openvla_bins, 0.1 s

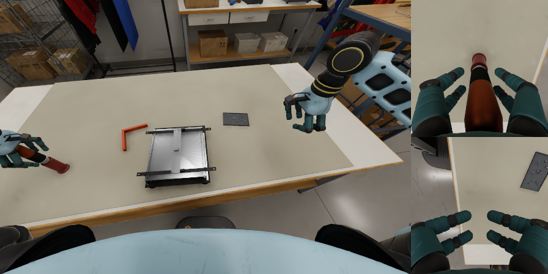R 301 -43 462, 0 57 82, -17 -81 56, 21, tips 19 -19 109, 19 19 109, -19 19 109, -19 -19 109. L -660 76 528, -1 58 82, 14 81 -57, 51, tips 19 33 131, 19 -34 132, -19 -33 131, -19 33 131. Base. Head 0 55. Camera 604, 0 -57 -82

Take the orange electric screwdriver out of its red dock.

128 128 128 128 128 128 49 128 128 128 128 128 128 128 128 128 128 128 128 128 129 130 128 128 128 116 128 128 128 128 128 128 128 128 128 128 128 128 128 128 128 128 128
